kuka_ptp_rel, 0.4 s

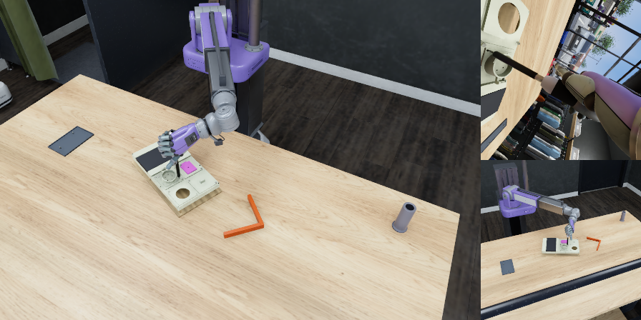R joints -37 91 232 -75 -80 4, 760 262 198, 15 -95 -28, 98 17 -5, 0, tips 65 95 79, 21 42 85, 5 35 81, -11 33 77, -27 39 74. Torso joints 520. Base. Camera 1409 915 1021, -62 -34 -71, -49 87 1

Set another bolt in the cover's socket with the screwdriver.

PTP_REL {A1 -0.02, A2 -0.15, A3 0.3, A4 -0.03, A5 0.02, A6 0.15}
